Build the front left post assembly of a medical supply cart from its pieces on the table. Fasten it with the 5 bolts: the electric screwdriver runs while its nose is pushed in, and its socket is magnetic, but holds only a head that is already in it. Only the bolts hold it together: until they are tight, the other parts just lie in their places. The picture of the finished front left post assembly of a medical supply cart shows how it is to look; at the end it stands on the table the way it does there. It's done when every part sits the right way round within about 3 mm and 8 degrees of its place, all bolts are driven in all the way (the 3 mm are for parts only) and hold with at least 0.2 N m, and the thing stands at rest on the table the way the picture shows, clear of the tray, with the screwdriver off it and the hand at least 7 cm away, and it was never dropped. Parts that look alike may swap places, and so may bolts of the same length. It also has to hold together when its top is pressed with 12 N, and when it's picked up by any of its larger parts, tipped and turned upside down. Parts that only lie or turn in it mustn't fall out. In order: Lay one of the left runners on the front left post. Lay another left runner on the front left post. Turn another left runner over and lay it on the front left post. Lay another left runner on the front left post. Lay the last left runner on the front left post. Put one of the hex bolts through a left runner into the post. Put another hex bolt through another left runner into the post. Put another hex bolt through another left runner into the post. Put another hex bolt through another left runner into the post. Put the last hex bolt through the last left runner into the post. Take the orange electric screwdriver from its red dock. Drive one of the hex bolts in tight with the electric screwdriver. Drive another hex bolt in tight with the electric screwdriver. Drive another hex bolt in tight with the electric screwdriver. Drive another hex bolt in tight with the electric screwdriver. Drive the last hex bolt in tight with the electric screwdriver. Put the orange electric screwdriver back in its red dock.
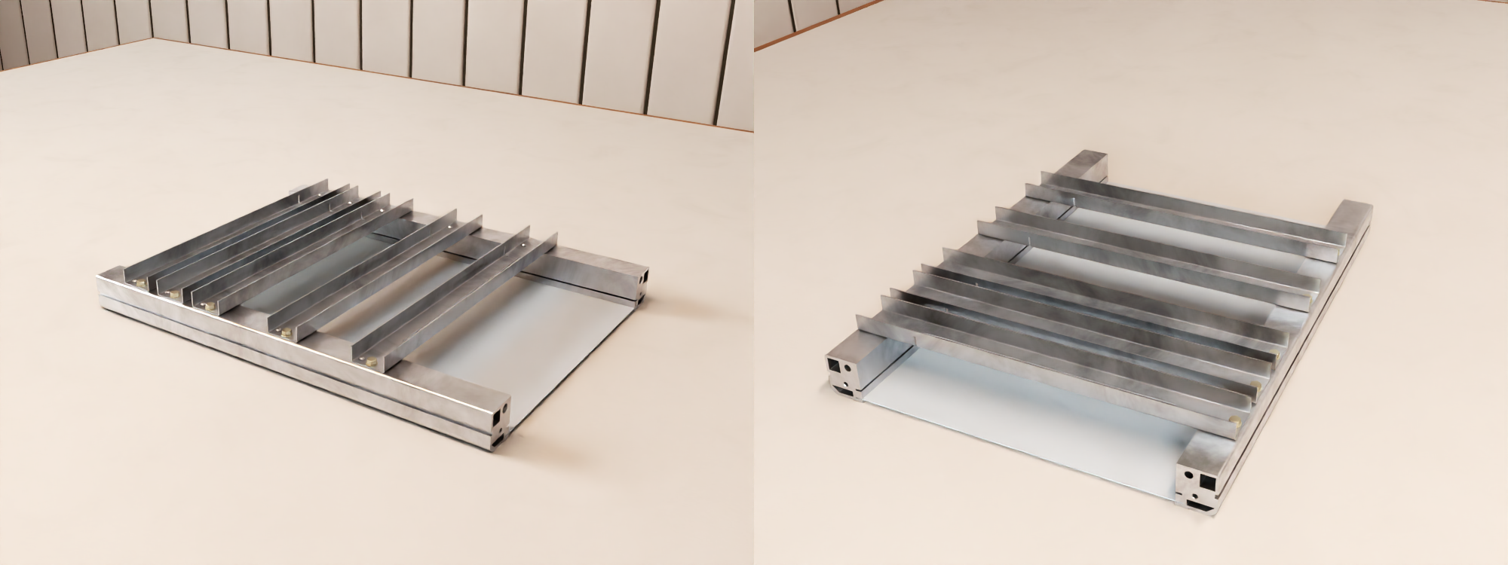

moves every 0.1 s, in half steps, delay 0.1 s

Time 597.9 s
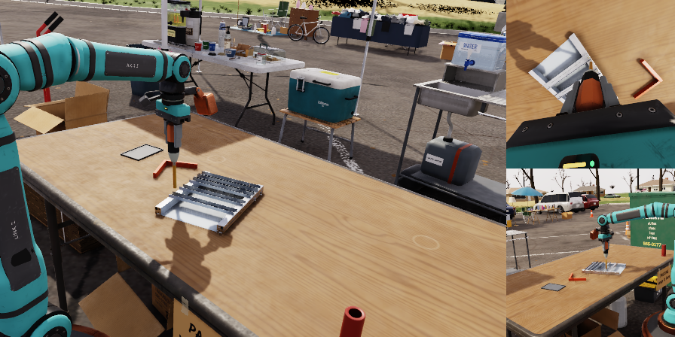C523 R449615551502600499429502570034

hold
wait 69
R497496497
R495498494
R492502491
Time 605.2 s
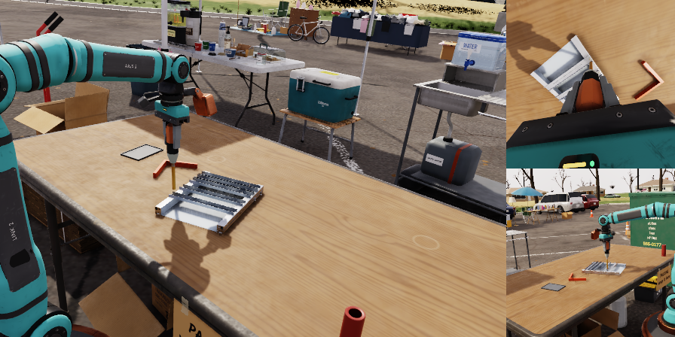C523 R449615549502600499429502570034

R493504489
R495506490
R496506493
R497508495
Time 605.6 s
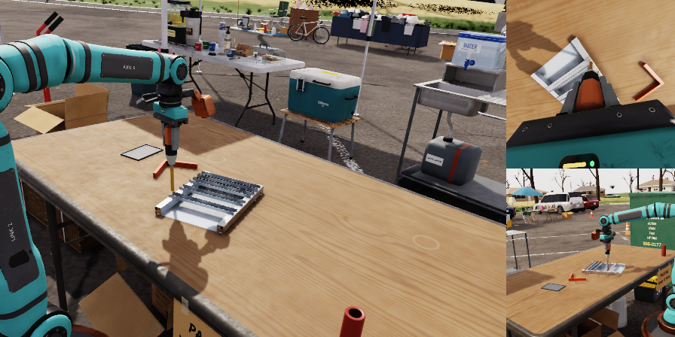C523 R448617548502600499429502570034

R499508496
R499506496
R499504496
R499504498
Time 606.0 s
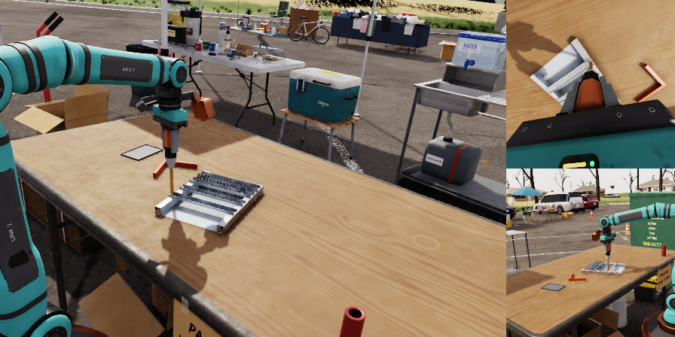C523 R447619548502600499429502570034

R499504498
R499504498
R499496498
hold
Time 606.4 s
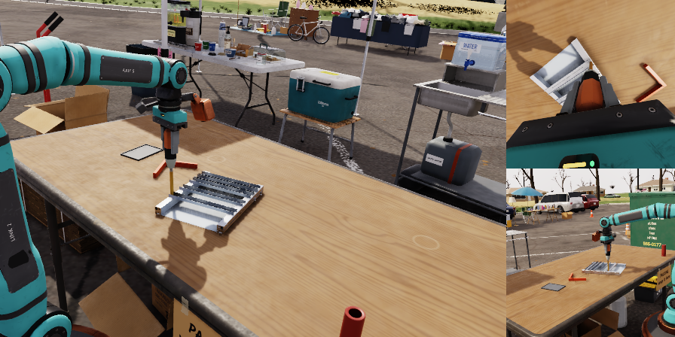C523 R447619548502600499429502570034

hold
hold
hold
hold
